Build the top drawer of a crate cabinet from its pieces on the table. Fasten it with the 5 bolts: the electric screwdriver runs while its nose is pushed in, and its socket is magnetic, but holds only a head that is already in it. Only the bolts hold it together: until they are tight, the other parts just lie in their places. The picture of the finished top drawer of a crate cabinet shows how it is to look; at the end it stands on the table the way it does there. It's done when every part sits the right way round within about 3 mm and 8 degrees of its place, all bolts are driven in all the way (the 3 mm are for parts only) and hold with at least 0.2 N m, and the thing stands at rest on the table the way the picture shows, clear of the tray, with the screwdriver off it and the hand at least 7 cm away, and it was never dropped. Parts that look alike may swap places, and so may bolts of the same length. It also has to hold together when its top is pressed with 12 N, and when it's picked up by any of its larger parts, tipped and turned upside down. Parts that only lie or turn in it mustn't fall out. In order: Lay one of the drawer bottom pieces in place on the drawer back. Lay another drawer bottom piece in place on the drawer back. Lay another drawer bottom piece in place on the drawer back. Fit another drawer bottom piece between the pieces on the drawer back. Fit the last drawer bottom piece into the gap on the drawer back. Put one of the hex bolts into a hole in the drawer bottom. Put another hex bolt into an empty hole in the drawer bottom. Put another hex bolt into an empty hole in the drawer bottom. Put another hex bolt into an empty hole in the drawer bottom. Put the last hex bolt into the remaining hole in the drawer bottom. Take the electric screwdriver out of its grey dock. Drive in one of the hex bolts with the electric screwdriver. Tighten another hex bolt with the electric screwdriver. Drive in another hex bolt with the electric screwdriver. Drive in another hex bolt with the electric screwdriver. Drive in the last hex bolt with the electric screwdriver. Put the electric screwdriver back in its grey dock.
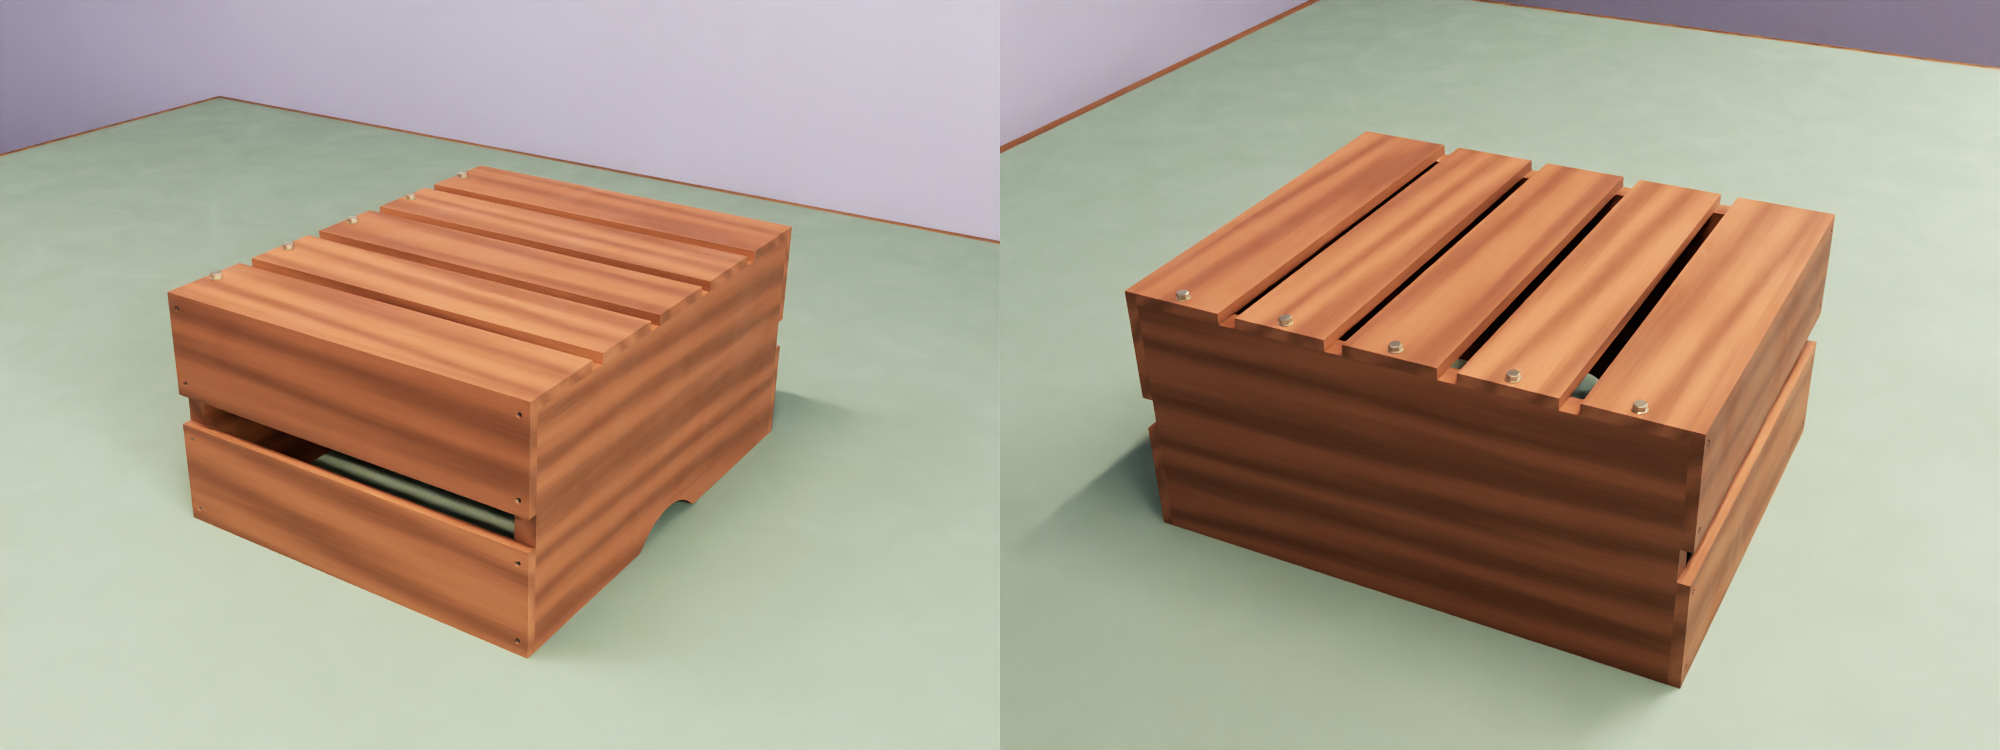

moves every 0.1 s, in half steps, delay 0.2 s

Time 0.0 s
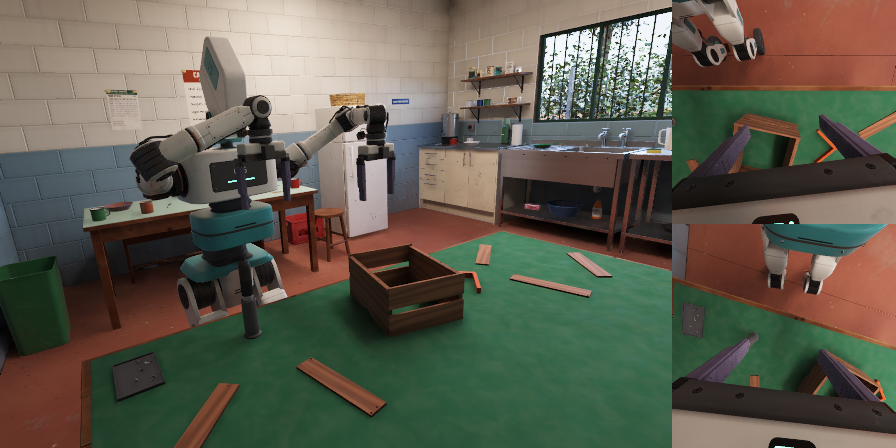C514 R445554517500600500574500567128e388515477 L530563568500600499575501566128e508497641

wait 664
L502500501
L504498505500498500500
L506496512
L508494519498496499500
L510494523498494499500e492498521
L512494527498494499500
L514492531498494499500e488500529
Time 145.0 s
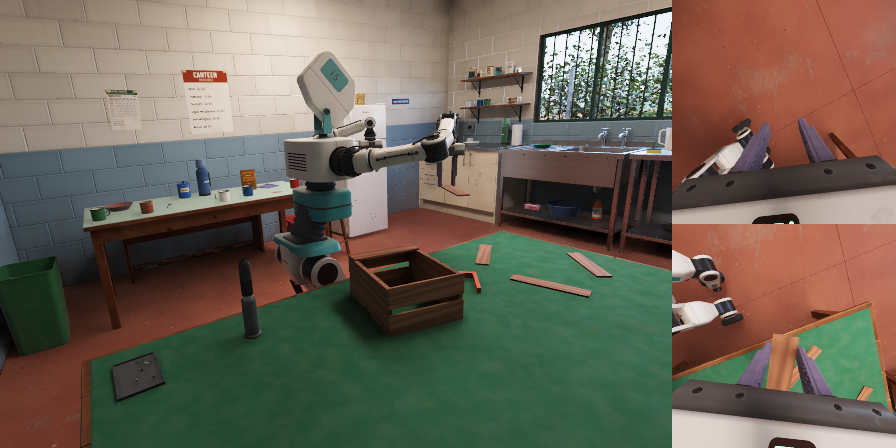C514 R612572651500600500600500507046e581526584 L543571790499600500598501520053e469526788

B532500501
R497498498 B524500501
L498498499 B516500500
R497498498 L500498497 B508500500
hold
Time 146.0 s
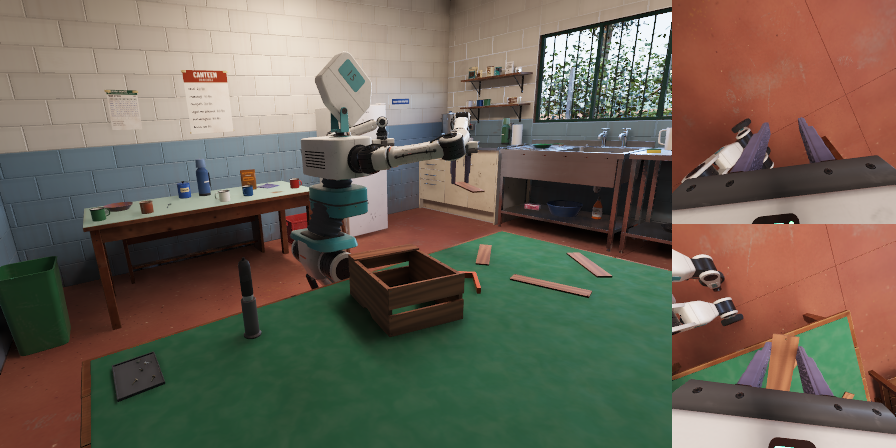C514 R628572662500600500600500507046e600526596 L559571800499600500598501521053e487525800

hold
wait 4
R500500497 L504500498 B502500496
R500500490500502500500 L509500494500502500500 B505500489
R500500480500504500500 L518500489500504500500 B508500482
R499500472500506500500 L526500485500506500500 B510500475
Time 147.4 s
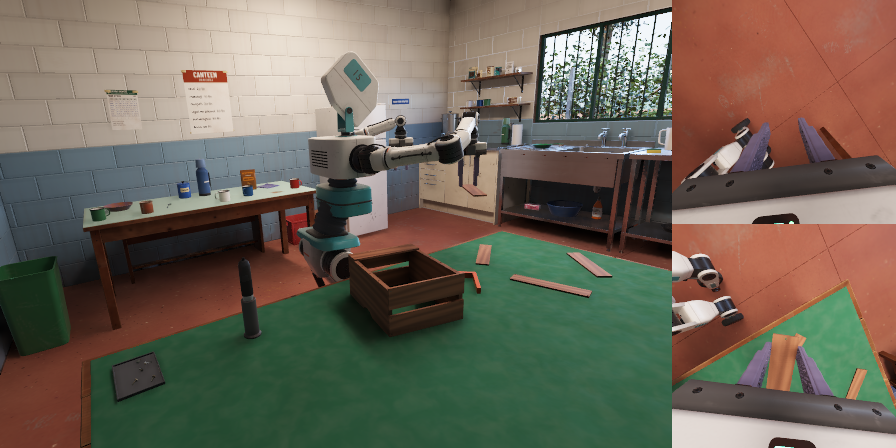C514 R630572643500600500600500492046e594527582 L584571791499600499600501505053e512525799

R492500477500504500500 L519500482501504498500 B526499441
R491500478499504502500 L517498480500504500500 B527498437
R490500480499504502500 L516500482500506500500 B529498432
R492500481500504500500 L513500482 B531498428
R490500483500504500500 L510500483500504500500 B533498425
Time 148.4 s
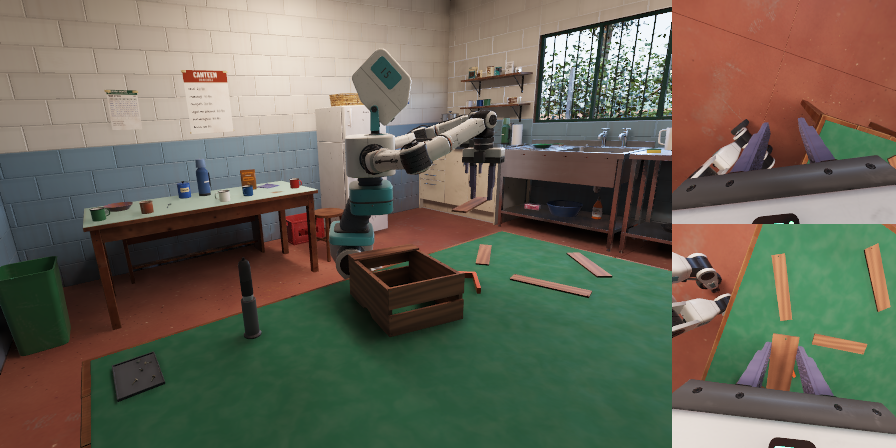C514 R620572575500600500576500435046e558529547 L667571722499600500584501446053e606524770

L501500496 B536497416
R497500498500502500500 B536497416
R500500500 L500500500 B536498417
R502500501 L499500504 B536498419
R506500502499498502500 L500500507498498499500 B535498421
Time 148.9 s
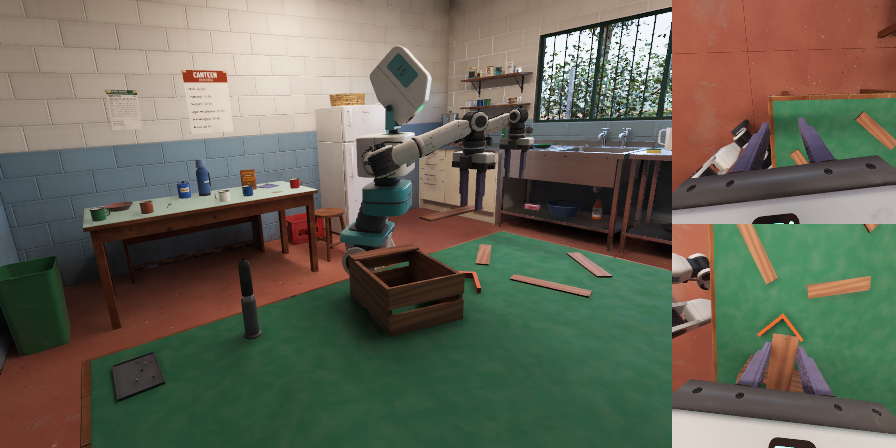C514 R600572545500600500550500414046e533529538 L693571669499600501562501421053e650524733

R507500500 L501500508 B533497424
R507500500500498500500 L501498508500498500500 B531497427
R509500502500496500500 L500498510500498500500 B530498430
R513500502500496500500 L503498512500496500500 B529499434
R518500503 L507500518 B527499439
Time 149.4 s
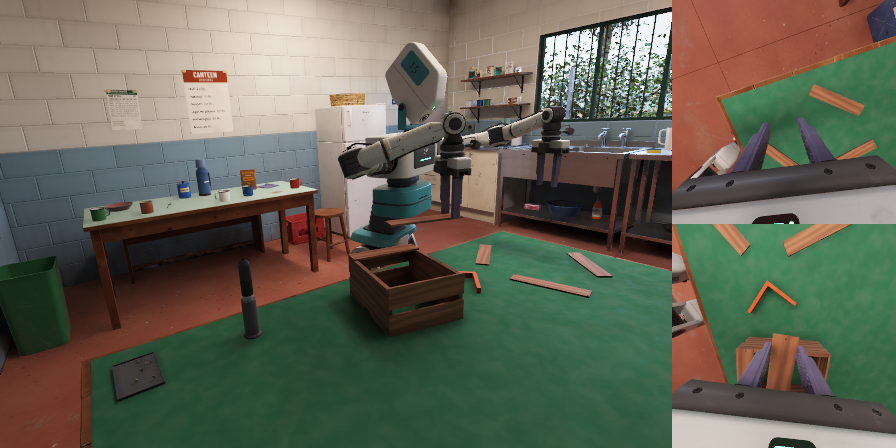C514 R577572525500600500525500403046e510529537 L701571618499600501538501408053e678525691

R519500502500496500500 L508500519500496500500 B525499443
R517498500 L506500519 B522499448
R520498500500496500500 L507500520500496500500e508496523 B520499454
R523498500500494500500 L512500524500494500500 B517499461
R527500498500494500500 L513500522498494499500 B515499467
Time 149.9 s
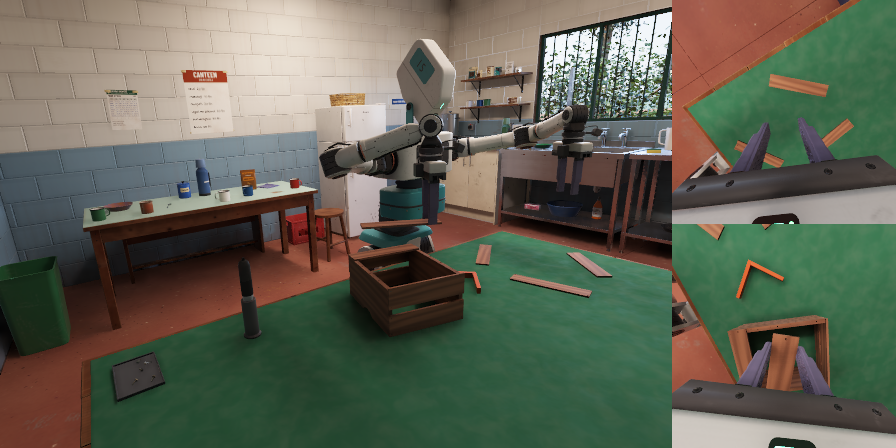C514 R560572515500600500506500400046e496528540 L699571583499600501520501402053e693525657

R527500498500494500500 L515500524500494500500 B512500472
R527500498 L515500524500494500500 B509500479
R527498498498496499500 L515500526500494500500 B506500486
R528498499498494499500 L516500529500494500500 B503500493
R528500499500494500500 L517498528500494500500
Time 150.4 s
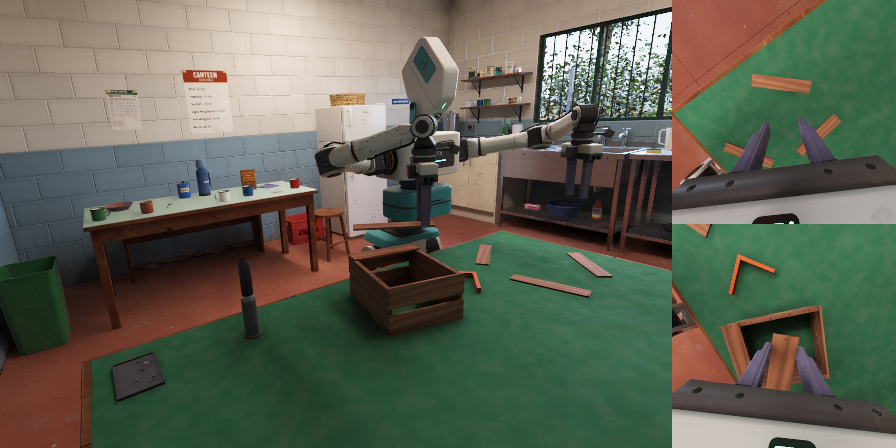C514 R556572510500600501500501400046e492527540 L698571570500600501515501401053e699525642

R526500499499494502500 L515500524
R518500499 L511500516500498500500
R508500499500498500500 L504500508
hold
hold
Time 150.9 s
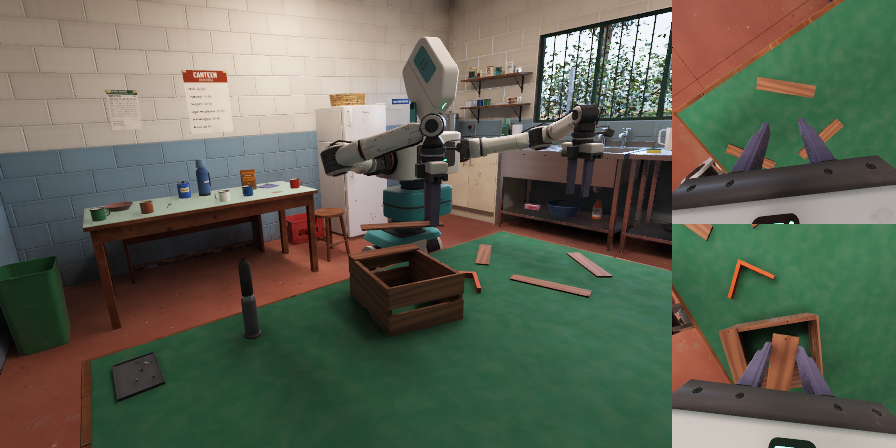C514 R562572509500600500504500400046e497526538 L702571574500600500518500402053e702526646

R503500500 L502500501500498500500
hold
hold
hold
hold
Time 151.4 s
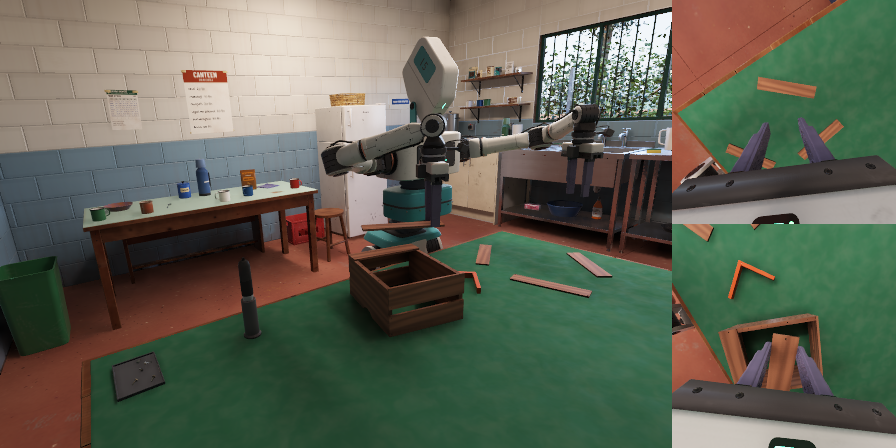C514 R562572509500600500505500400046e497526538 L702571575500600500519500402053e703526646

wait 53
R499506504500496500500
R498522516500486500500
R498542529500474500500
R496566539501468498500
R495580544501468498500
R495584534501474498500
R496576519500484500500
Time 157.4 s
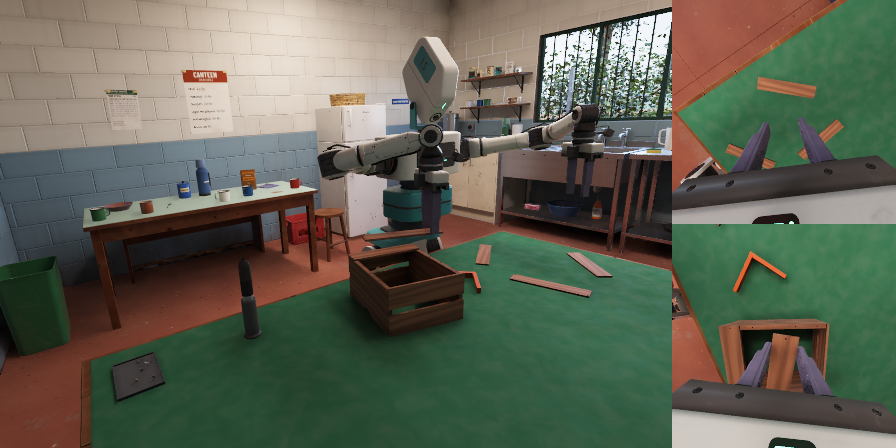C514 R561581514500600500522500402046e493530539 L702571575500600500519500402053e703526646

R498556509500492500500
R500534503
R500514500
hold
hold
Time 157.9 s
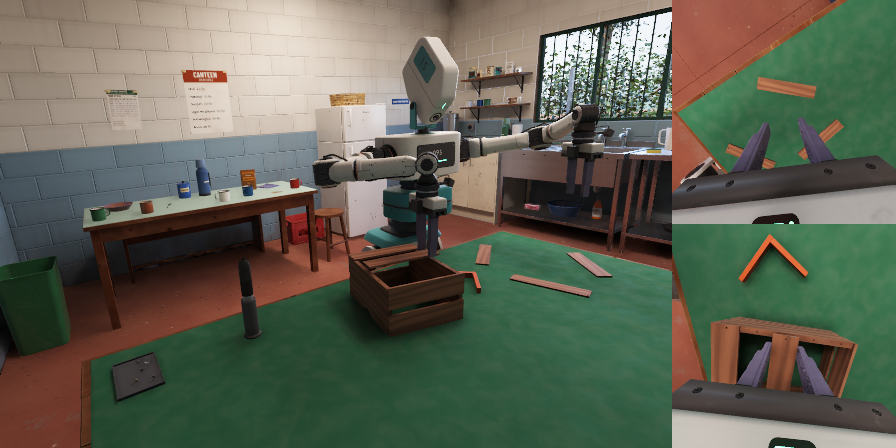C514 R561598519501600500535500406046e489536541 L702571575500600500519500402053e703526646

R500500500
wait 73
R500502500
R500508500500500503500
R499514502
R499516502
R498512499
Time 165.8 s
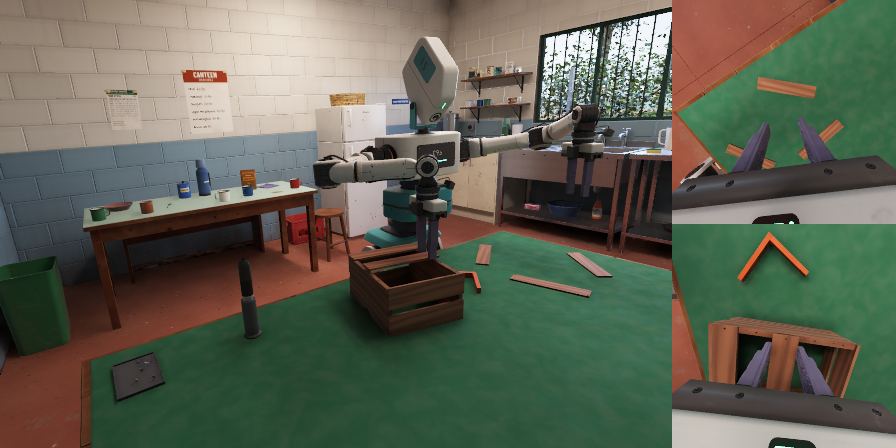C514 R561600519500600500535500406046e489536541 L702571575500600500519500402053e703526646

hold
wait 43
R500500500500500500514
R500500500500500500507
hold
hold
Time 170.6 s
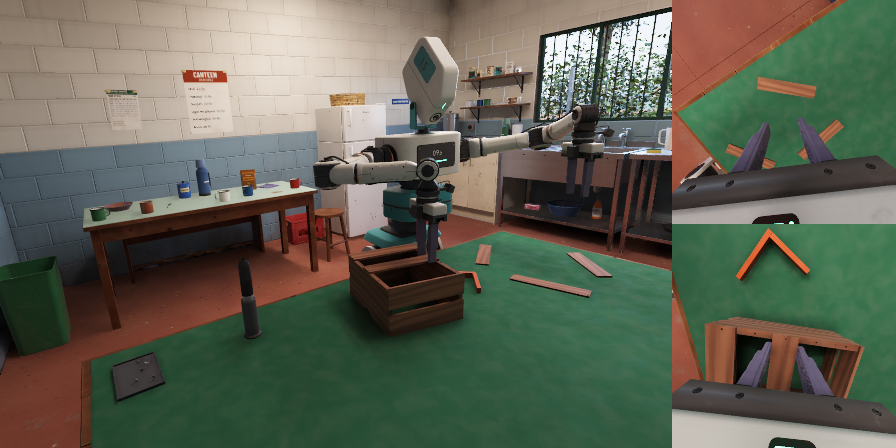C514 R560602519500600500535500406046e489537541 L702571575500600500519500402053e703526646

hold
hold
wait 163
R500498500 L498500499500502500506
R500478500 L487508490500512500500
R503454502501502498505 L471518478500524500505
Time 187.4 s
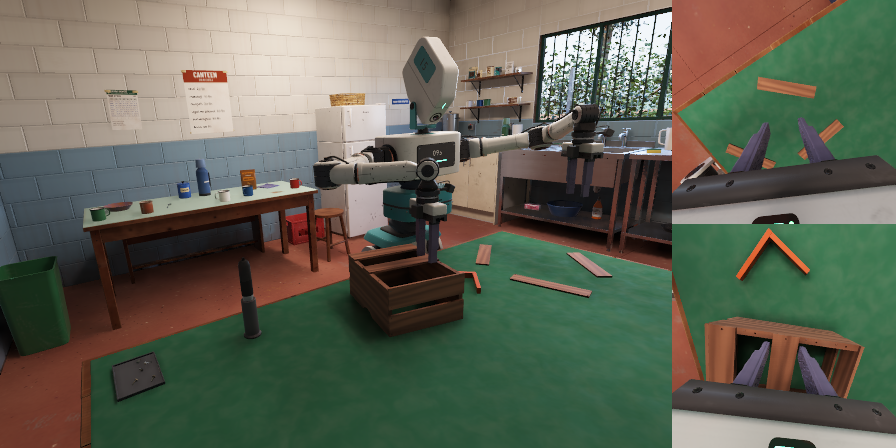C514 R560602519500600500535500406053e489537541 L702571575500600500519500402053e703526646

R523442512510514487500 L450532463500534500500
R546442525521528476503e496484502 L436542449500538500500
R561448528528536469500 L429550444500538500500
R573456530531538466505 L429552444500536500503
R578460529535538466500 L431554446500534500500
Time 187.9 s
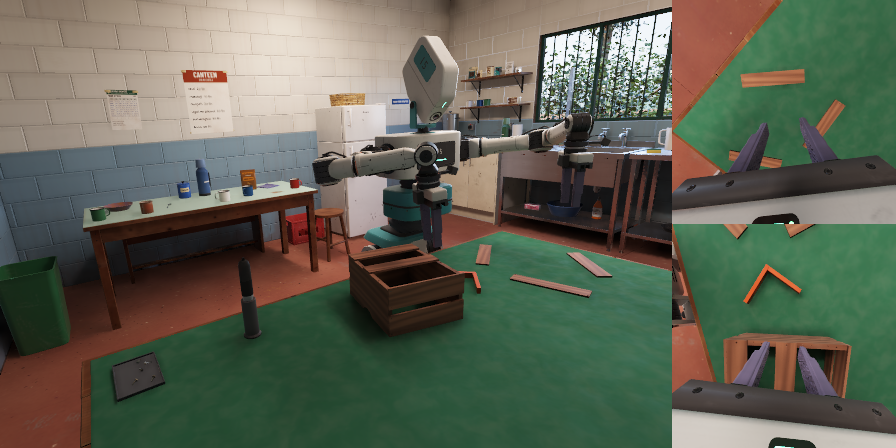C514 R567589523513599510522507403058e489534541 L690579566500600501492501400058e700528639

R580456527538538469503 L432554447499532502504
R578454529542536471500 L432558447499532502500
R578454529544534471500 L433562450500532500500
R577450528546532472500 L436568452500530500500
R576448525548530473503 L442574454497530500500
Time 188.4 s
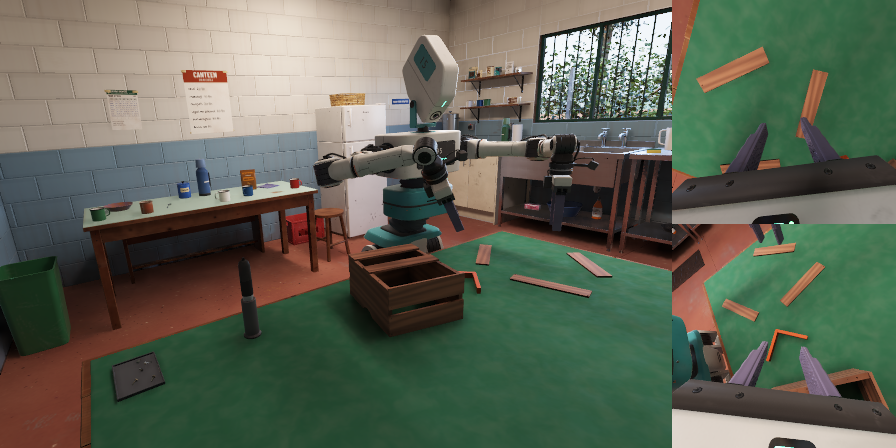C514 R589577531547582532493539408059e490535541 L671594551500600502461501408062e691535624

R576444525549528474500e509510494 L452582461497530500500
R573442522552526477500 L460586467497530500500e464536471
R567438520554522478500 L473586480500522500500
R563438520554518478500 L487580488500514500500
R561438518556514479500 L494564495
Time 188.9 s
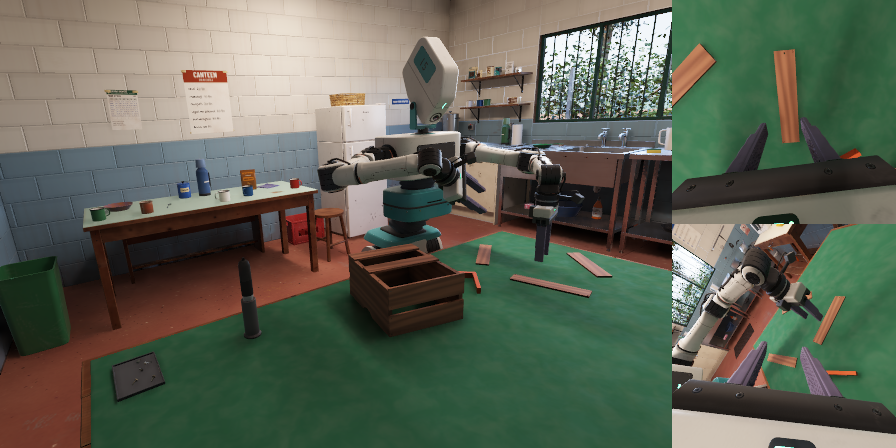C514 R610562538573549547486579440062e493539539 L657616541500600501436501423062e679545613

R561438518557512480500 L498542499497502500500
R558440519556510482500 L500522500
R555444524550506483500
R545464524533502490500
R533488520
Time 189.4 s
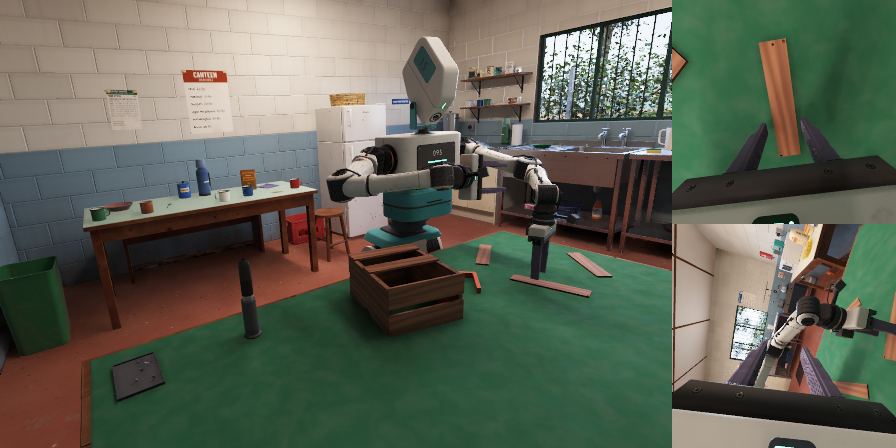C514 R626544543584508553497599490062e500546537 L656629540500600501433501426062e675552611

R516498512
hold
hold
hold
R500500500501500498500
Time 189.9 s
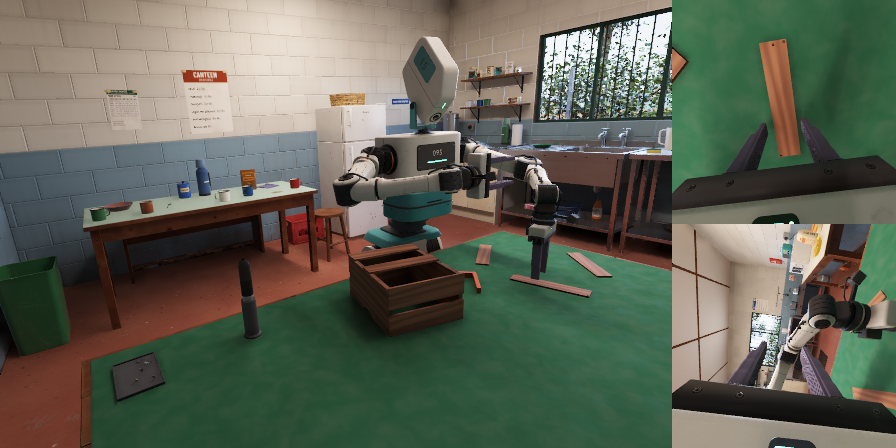C514 R632541547584500554500600499062e505550536 L656629540500600501433501426062e676552611

hold
hold
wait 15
L498502499500500500503
L500508497
L500516497500500500496
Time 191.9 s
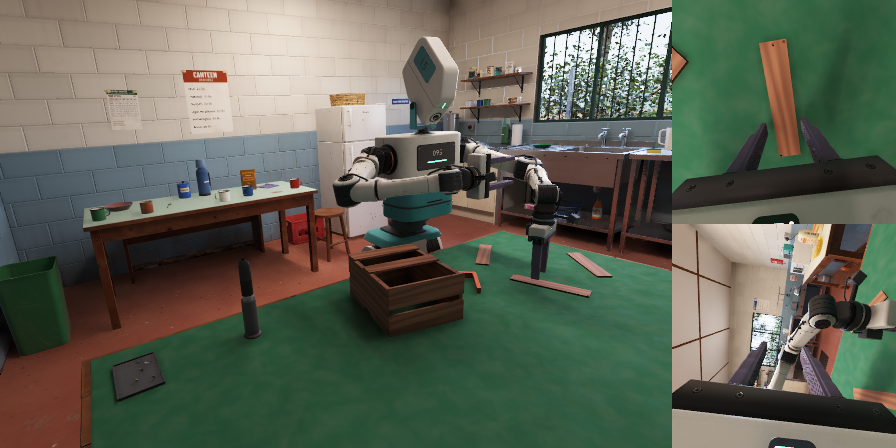C514 R632541547584500554501600500062e505550536 L656629540500600501433501426062e676552611

L498522499
L498524499500500500492
L500520500
L500516500
L500510500
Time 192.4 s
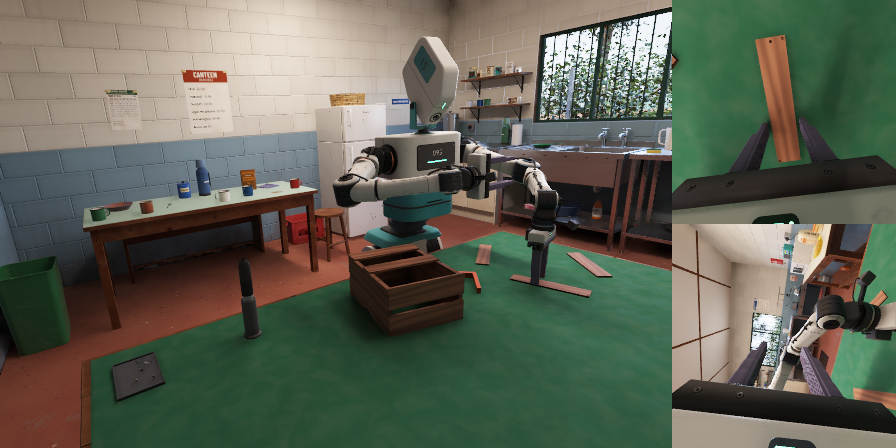C514 R632541547584500553501600500062e505550536 L656633539500600501433501426057e674554611

L500506500
hold
L500502500
L500500500500500500460
L500500500500500500460
L500500500500500500460
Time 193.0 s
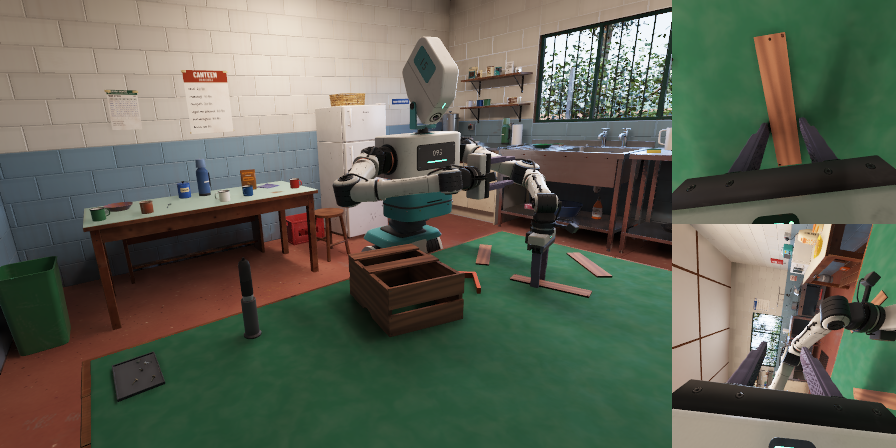C514 R632541547584500553501600500062e505550536 L656636539500600501433501426057e673555611

L500500500500500500490
L500500500500500500490
L500500500500500500490
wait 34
L501482498
L501456498
R500500500 L491428498494502508500e529464512
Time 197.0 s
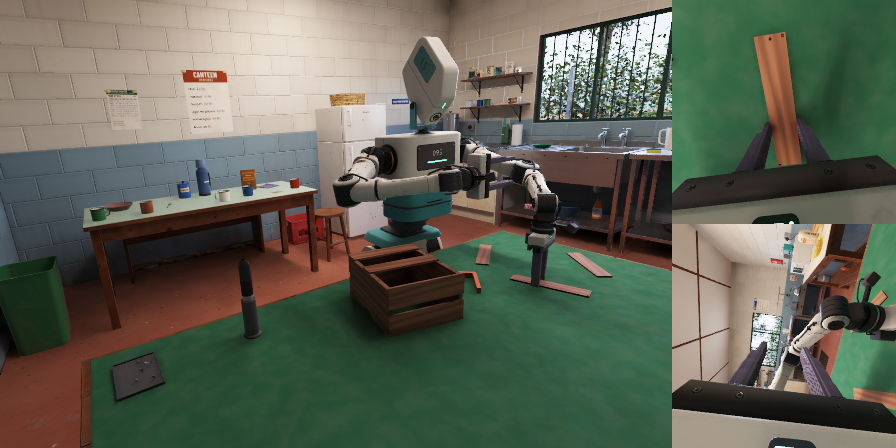C514 R632541547584500554501600500062e505550536 L656636539500600501433501426046e673555611

L480406497487504520500
L472398504479506534500
L471396516471510546500
L475396526466510549500
L480396537464510551500e571516603
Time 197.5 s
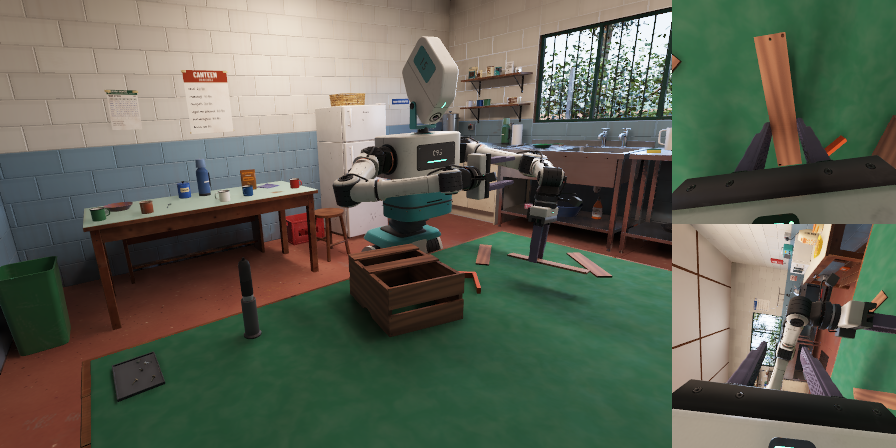C514 R632541547584500554501600500062e505550536 L651613540482598489432479429046e683548617

L483394542466510549500
L486394545464510548500
L489396544465508546500
L492394544465508546500
L492390544464508545500e515526584
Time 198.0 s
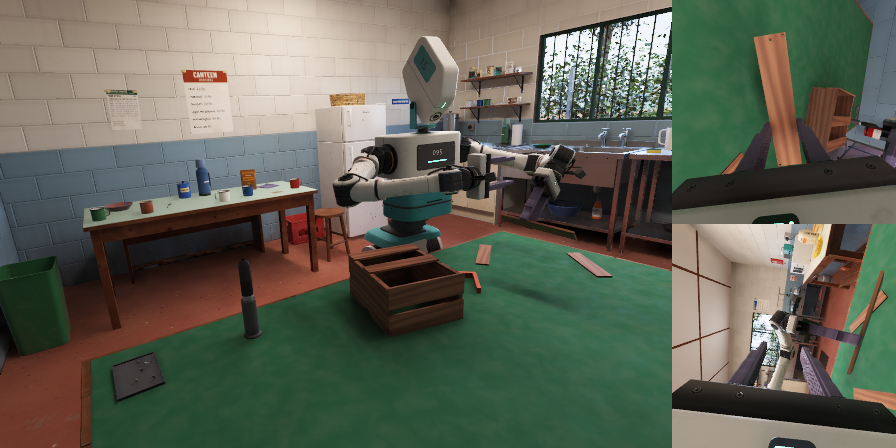C514 R632541547584500554501600500062e505550536 L647584550441572463447431451046e701553644

L490388543461506546500
L485388536460504547500
L477390528460504547500
L461408506464504541500e476560505
L446434482474502531500
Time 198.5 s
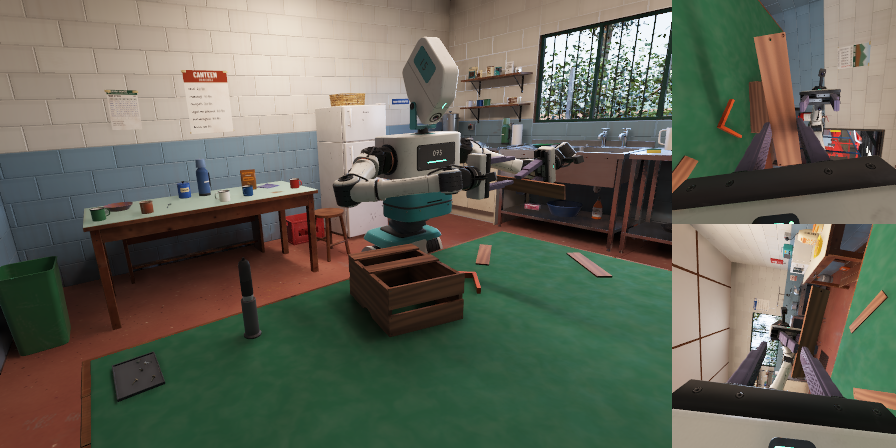C514 R632541547584500554501600500062e505550536 L643554561418525448481403483046e704561666

L446464472486500519500
L461486476
L478498486
hold
hold
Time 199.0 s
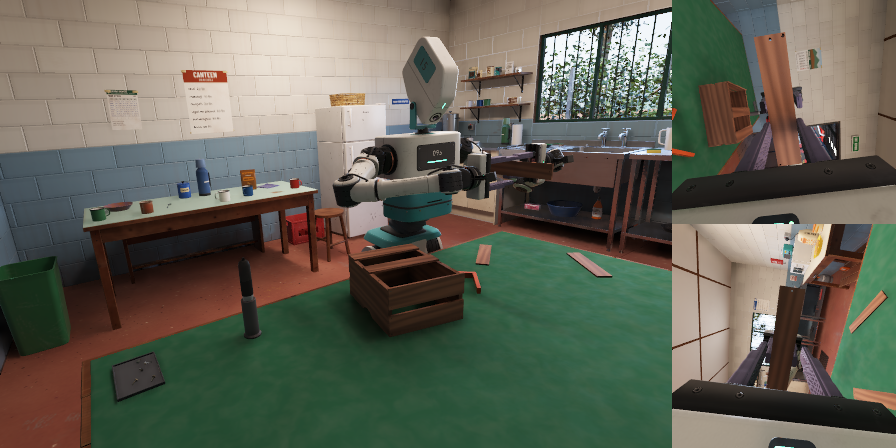C514 R632541547584500553501600500062e505550536 L632542557415501447500400499046e698572661

hold
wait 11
R502500501500500500496
R506500505
R511500508500500500492
R516500515
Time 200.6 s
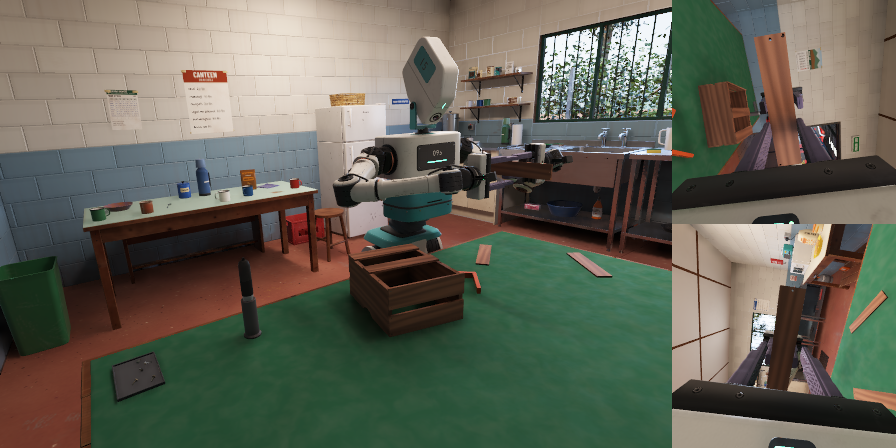C514 R632541547585500553501600500062e505550536 L631542557415501447499400499046e698572661

R518500516502498501500
R514500511
R508500506
hold
R503500502
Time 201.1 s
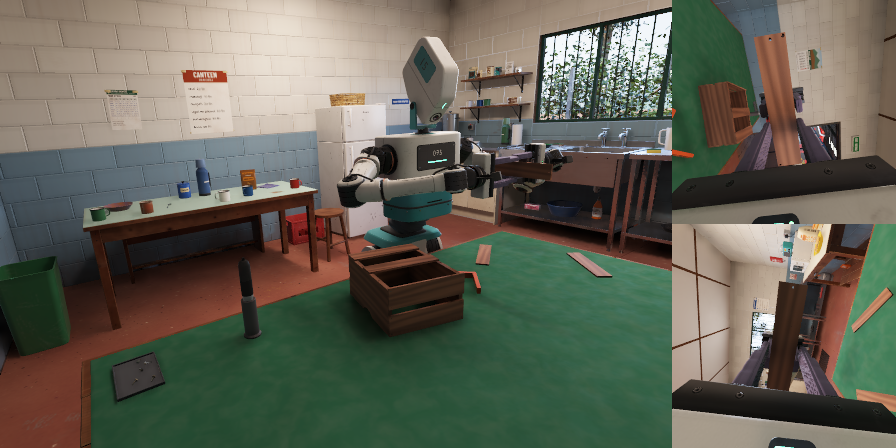C514 R636541550584500554500600501054e508550535 L631542557415501447499400499046e698572661

R502500501500500500460
R502500501500500500460
R500498500500500500460
hold
R500500500500500500490
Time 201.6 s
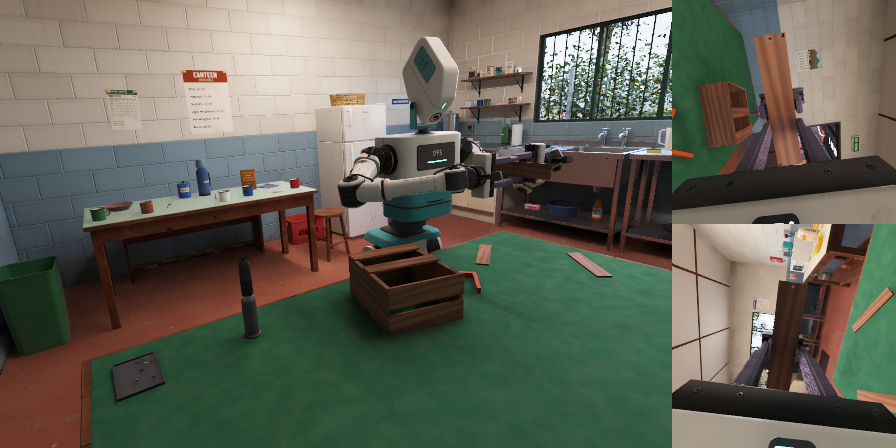C514 R637541551584500554500600501046e508550535 L631542557415501447499400499046e698572661

R500500500500500500490
R500500500500500500490
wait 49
L500500500500500500515
L500500500500500500512
hold
hold
hold
hold
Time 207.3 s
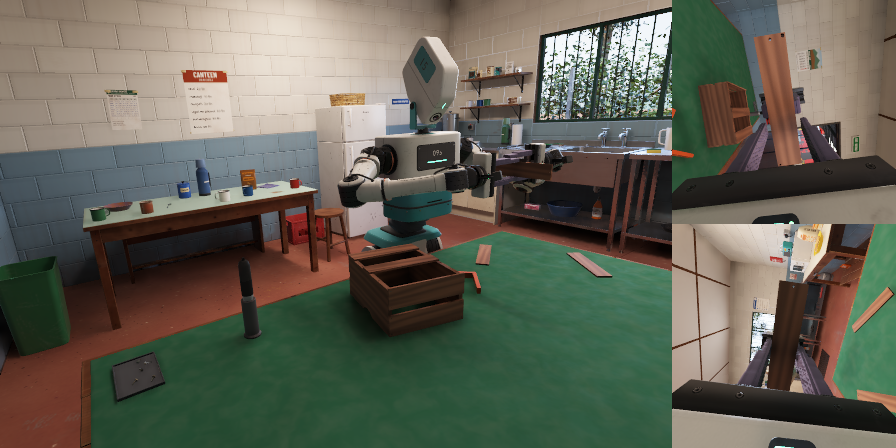C514 R637541551584500554500600501046e508550535 L631542557415501447500400499061e698572661

R488500493497500500500 L511500506
R467502480 L530500517
R445516464484500505500 L547494530
R427538450462498511500 L561480538e504500531
R418552443445494516500e461456508 L550456530500502500505
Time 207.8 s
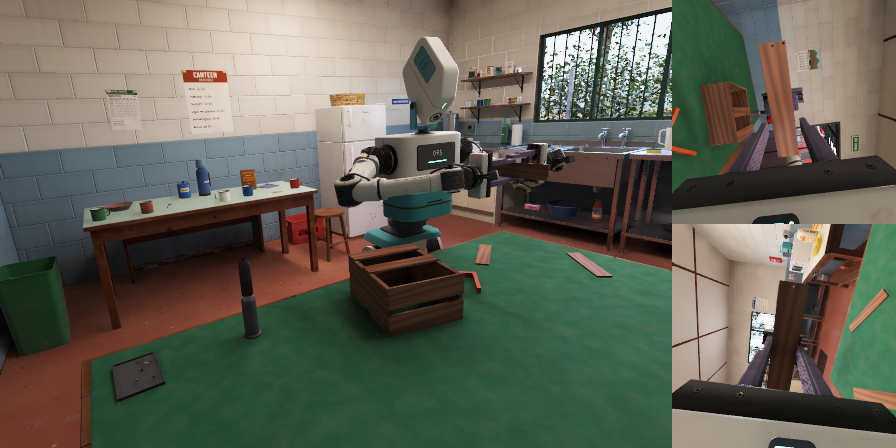C514 R632542548584502554499600498046e506550535 L636542560415501447500400499058e699572663

R417558440440490520500 L520430513
R417556438440486520500 L494410495500500500503
R416556435442482521500 L480406487e510456457
R416554432443480522500 L473410482
R414552431446478522500 L470412480e506452449
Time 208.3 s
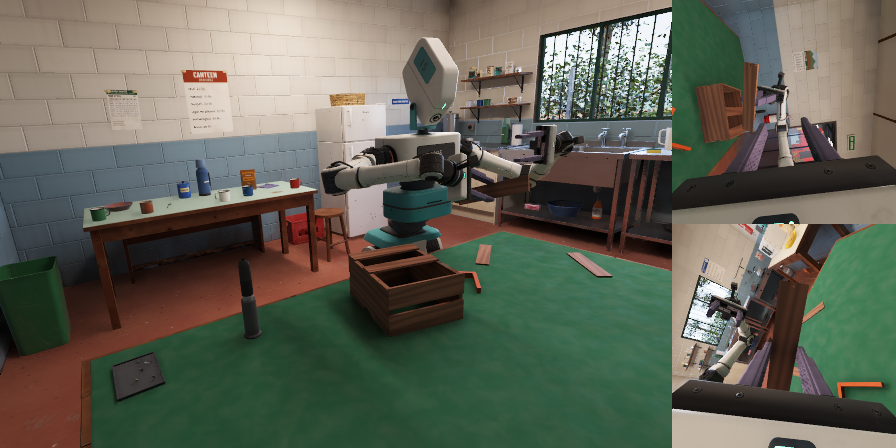C514 R610556532577541549487585449046e496541538 L642525564415501447499400499063e701567663

R413550430448474523500 L467416478
R410548430449472524500 L467416478e500446450
R410546433452470527500 L472430481
R409544432454468528500 L481454488
R410544430454464531500 L489476494499500502504
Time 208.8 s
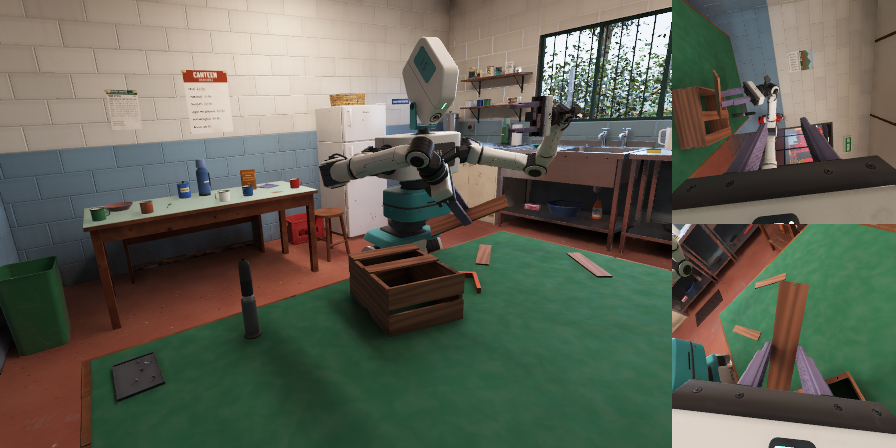C514 R585570513554576535490547412046e495536538 L634502558415501447499400499061e702553649

R410544430458462533500
R410546433462460534500e507486498 L500498500
R414548435464458535500
R426558442468462533500 L500500500500500500497
R444570455474468531500
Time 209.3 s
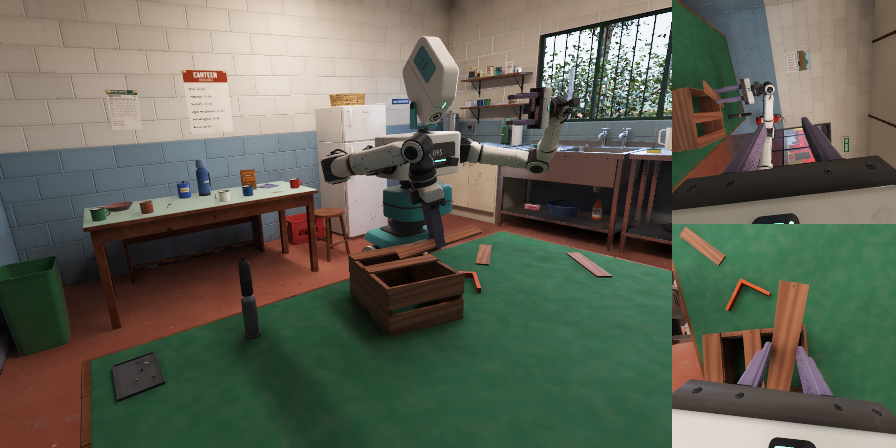C514 R560582494520597514515511402046e496532538 L632497557415501447500400499065e702549645

R466568472484478521500
R487552488493490510500
R497532498
hold
hold
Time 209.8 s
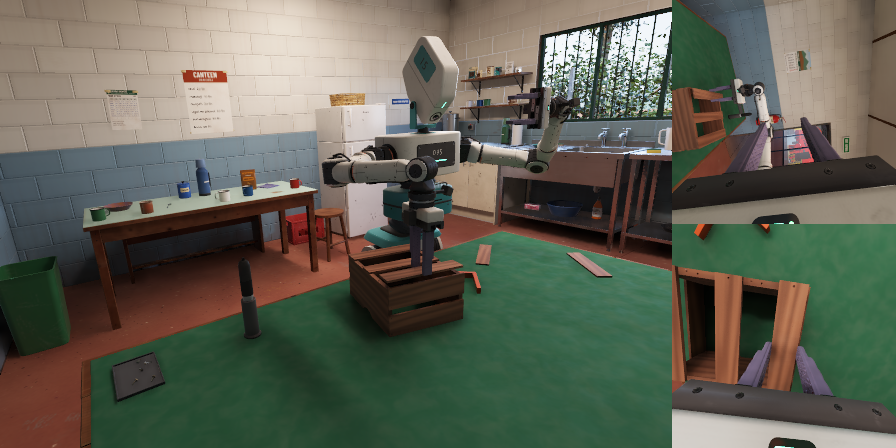C514 R549598485500600500534500406046e497535537 L632497557415501447500400499062e702549645

hold
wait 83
R500502500
R502504501
R502506501499500502500
R500510503
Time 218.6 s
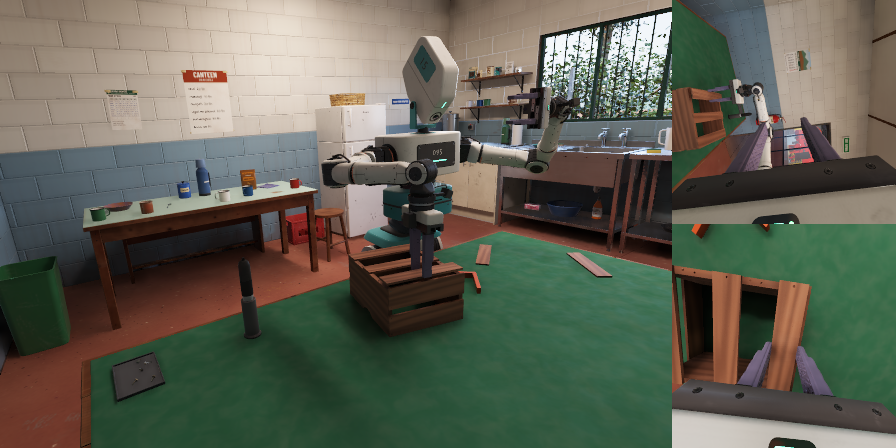C514 R549599486500600500534500406046e496535538 L632497557415501447500400499062e702549645

R500510500
R500508497
R500504497
R501502498
hold
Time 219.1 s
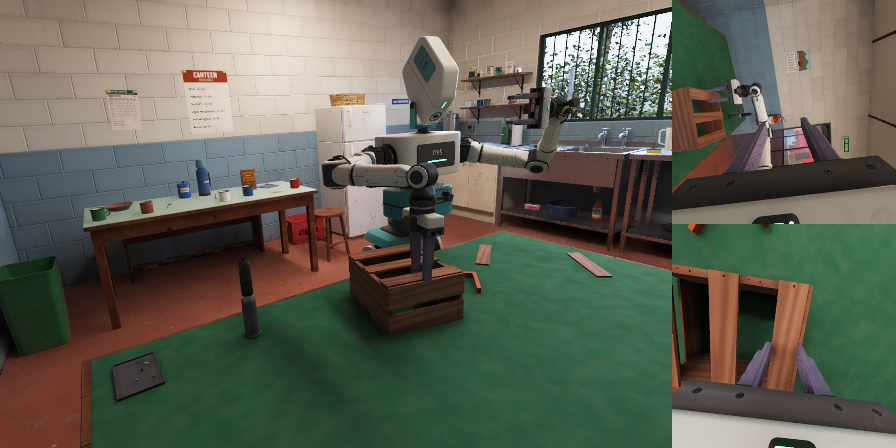C514 R550601486499600500534500406046e496536538 L632497557415501447500400499062e702549645

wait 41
R498500499500500500514
R498500499500500500507
hold
hold
hold
